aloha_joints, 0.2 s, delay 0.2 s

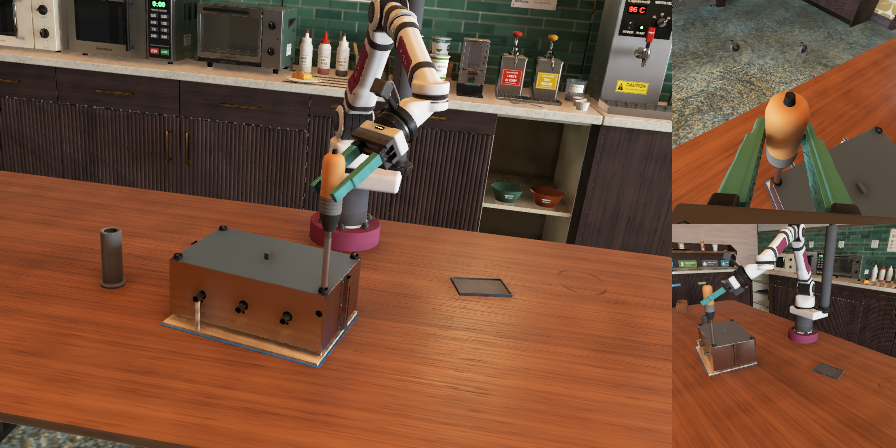R joints -23 29 91 -86 62 -93, 550 36 1055, 64 -54 -54, -65 -76 0, 35. Camera 1500 181 1355, -93 -13 -35, -16 98 8
[-0.403, 0.504, 1.583, -1.500, 1.086, -1.616, 0.44]

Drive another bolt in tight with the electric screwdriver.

[-0.409, 0.510, 1.573, -1.500, 1.093, -1.621, 0.31]
